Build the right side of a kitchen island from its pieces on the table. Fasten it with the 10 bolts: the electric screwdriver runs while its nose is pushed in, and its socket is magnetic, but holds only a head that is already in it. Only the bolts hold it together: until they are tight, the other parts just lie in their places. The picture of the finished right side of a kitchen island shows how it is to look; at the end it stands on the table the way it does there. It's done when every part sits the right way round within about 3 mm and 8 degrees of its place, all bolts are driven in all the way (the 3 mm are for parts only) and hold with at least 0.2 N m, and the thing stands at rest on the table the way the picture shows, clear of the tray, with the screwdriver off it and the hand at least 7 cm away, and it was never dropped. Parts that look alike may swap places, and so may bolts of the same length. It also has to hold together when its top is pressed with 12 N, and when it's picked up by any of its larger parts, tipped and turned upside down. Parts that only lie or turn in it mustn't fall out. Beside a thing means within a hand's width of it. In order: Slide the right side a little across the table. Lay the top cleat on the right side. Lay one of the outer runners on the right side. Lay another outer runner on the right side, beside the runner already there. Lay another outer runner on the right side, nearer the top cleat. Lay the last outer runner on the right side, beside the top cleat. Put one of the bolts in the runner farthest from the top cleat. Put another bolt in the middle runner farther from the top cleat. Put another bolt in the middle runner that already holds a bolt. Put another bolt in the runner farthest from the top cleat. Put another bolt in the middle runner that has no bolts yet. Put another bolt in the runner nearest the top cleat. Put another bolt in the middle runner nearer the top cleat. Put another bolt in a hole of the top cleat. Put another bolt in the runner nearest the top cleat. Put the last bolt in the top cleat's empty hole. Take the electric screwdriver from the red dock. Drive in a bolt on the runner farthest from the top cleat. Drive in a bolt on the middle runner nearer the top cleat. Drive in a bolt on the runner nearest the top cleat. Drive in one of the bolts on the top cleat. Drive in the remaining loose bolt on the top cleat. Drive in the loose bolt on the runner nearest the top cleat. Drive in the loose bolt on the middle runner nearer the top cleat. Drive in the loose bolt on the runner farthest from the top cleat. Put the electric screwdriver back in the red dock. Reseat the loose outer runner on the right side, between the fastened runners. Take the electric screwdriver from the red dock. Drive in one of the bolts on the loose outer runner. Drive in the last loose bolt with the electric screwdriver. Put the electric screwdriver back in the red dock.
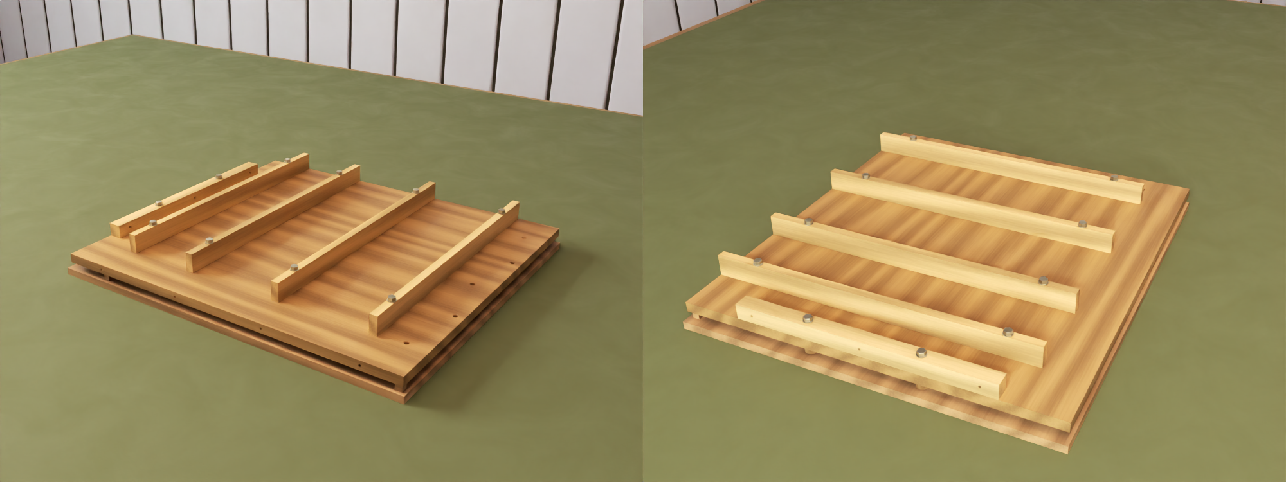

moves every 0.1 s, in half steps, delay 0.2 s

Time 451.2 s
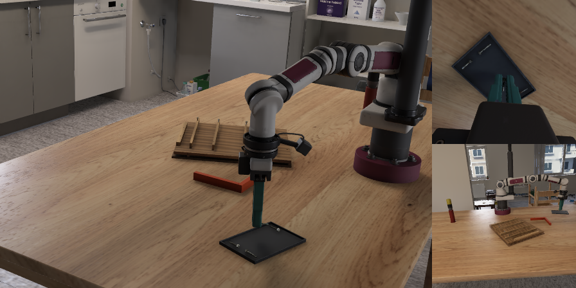C519 R525636519503600498510502599006

R503506505505562497500
R503506505506560499500
R505508504506560499500
R505510504504558500500
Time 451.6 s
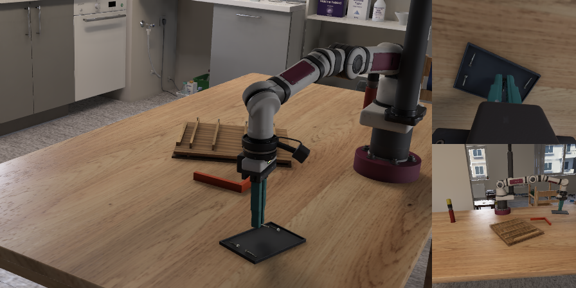C519 R526637521504600500552498585006

R503510505504554500500
R503512505504546500500
R500514504504536500500
R501516502502524499500
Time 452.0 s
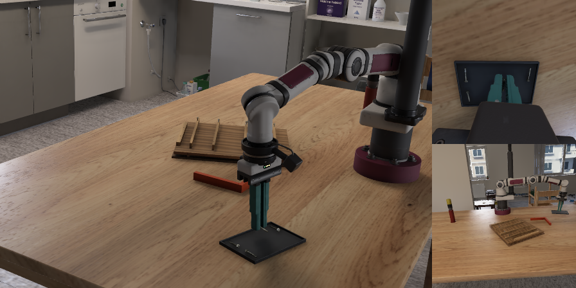C519 R528639522504600502580495559006

R500514500502516499500
R501512502
R500510500
hold
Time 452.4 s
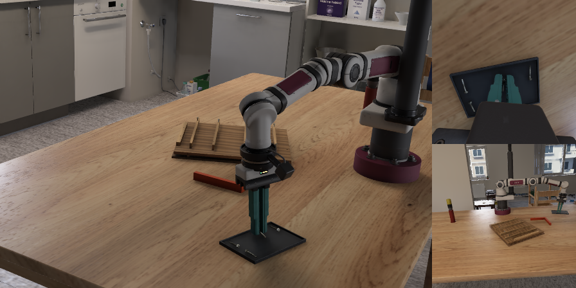C519 R528642522505600504587494548006

hold
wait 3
R500500500500500500507
hold
hold
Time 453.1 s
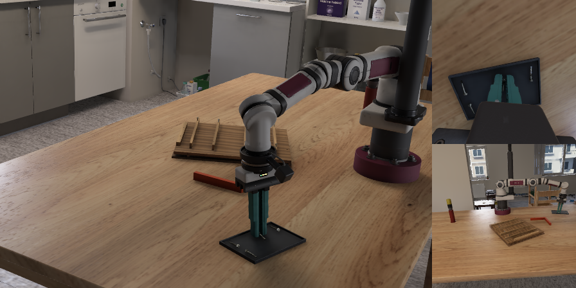C519 R528643522505600503587494548006

hold
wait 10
R500498500
R500494500
R500488500
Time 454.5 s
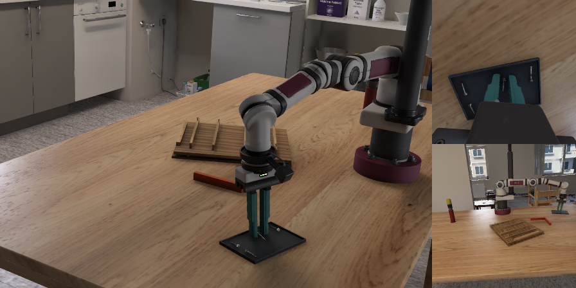C519 R528643522505600503587494548013

R500484500494500499500
R502480499487500494500
R503478498477500489500
R505480497465498482500
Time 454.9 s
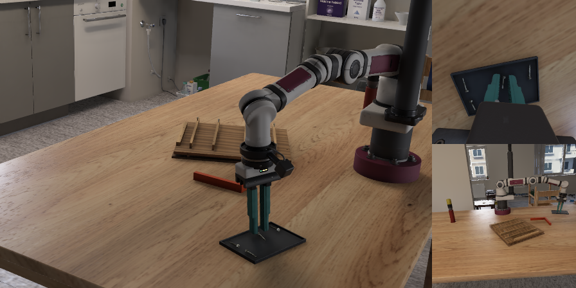C519 R528640522507600499587494549013

R508482497453500477500
R506486499448502476500
R504490500443504476500
R502500499442504475500
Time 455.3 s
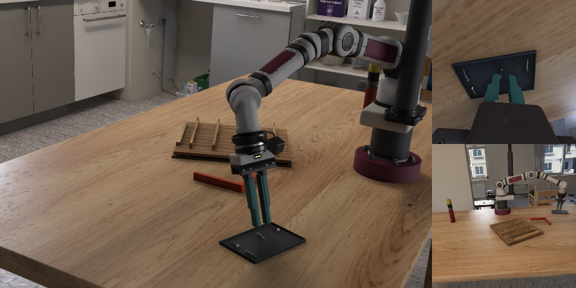C519 R530637520521593470587497550013

R497506499443504476500
R494508499448504481500
R494510499458504486500
R496510500470502490500
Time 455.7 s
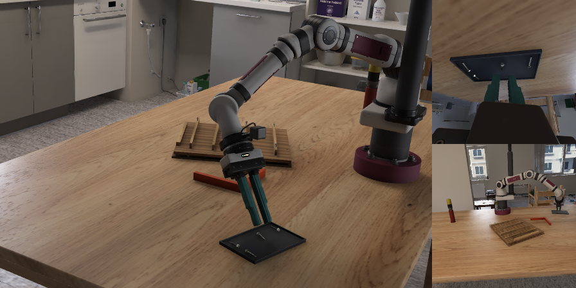C519 R531636518533570436588502548013

R498508501482502494500
R498504501492502498500
hold
R500500500
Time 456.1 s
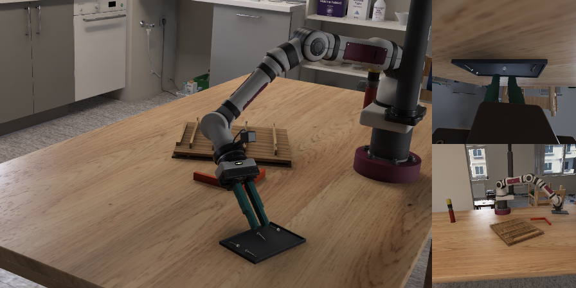C519 R530638517534558426589505546013

hold
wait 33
R500502500499498498500
R500508500499496498500
R500514500500496500500
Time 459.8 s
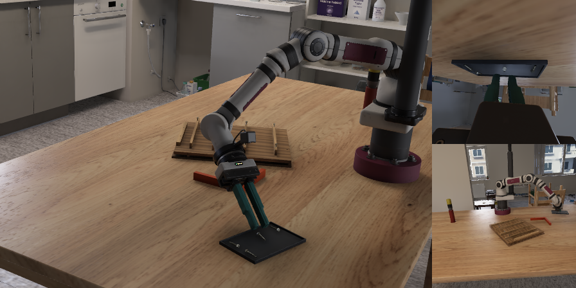C519 R530638517535558426589505546013

R500514500
R500512500
R500510500
R500508500
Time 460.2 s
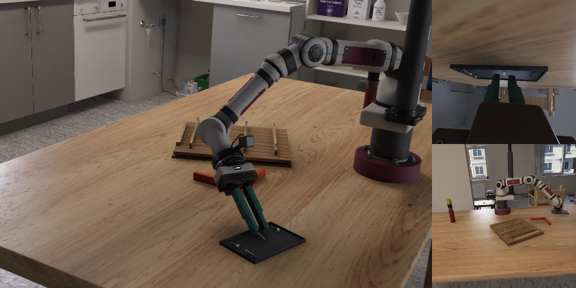C519 R530640517536558427588505548013

hold
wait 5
R500502500500500500496
hold
hold
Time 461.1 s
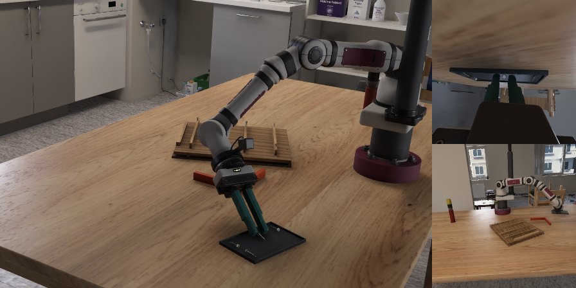C519 R530641517536558427588505547013

R500502500500500500497
hold
hold
hold
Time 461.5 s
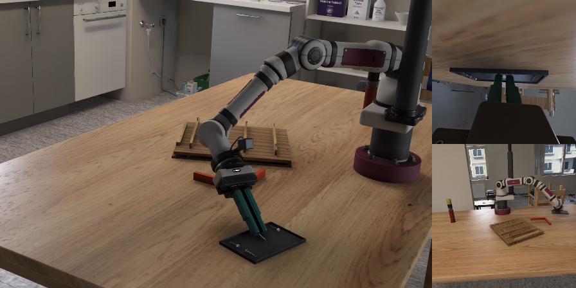C519 R530641517537557427588505547006

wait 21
R502502499501500502497
R502498499
R500492500
R498484504
R495482508498498504500
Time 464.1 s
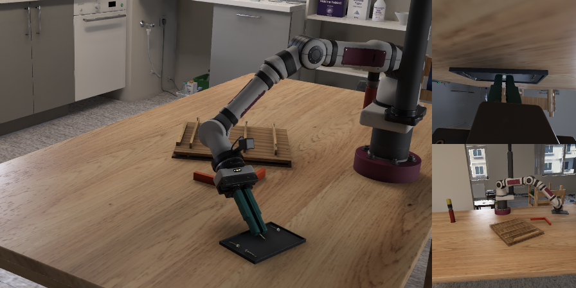C519 R530640517536558427588505548006

R488480519496498512500
R481480533492498521500
R471484556491498534500
R463488573490498544500
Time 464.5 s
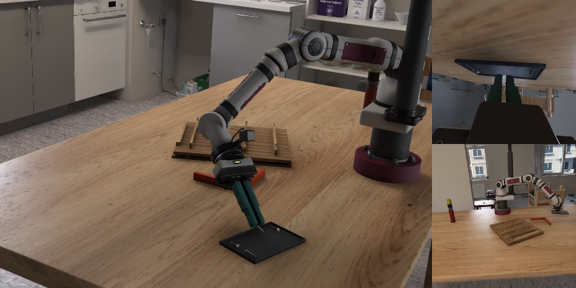C519 R527636521532558425587514548006

R458490587492496552500
R455490598495496557500
R458492606500494561500
R461492609506494562500
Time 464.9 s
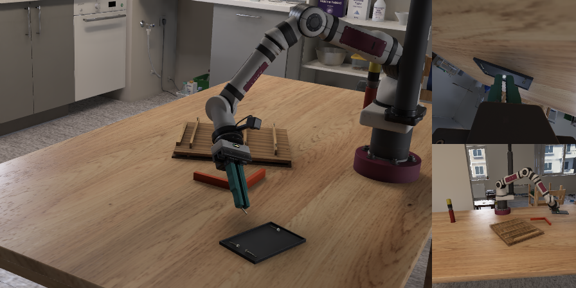C519 R518634538511561421575547547006

R464492612512492561500
R466490613517492558500
R469490613522492555500
R475492615527490551500
